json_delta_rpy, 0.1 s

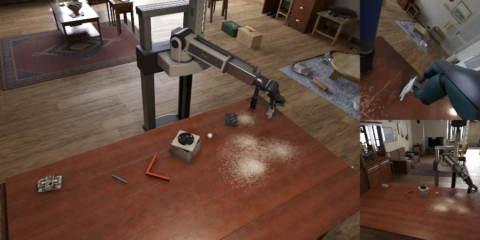R 597 395 861, 4 0 -100, -11 99 0, 0, tips 16 37 121, 16 60 121, 7 35 80, -8 30 72, -17 31 65. Base. Camera 1474 -830 1919, -65 38 -66, 48 88 3

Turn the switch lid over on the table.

{"arm": {"position": {"x": -6.8, "y": -0.4, "z": -1.7}}}
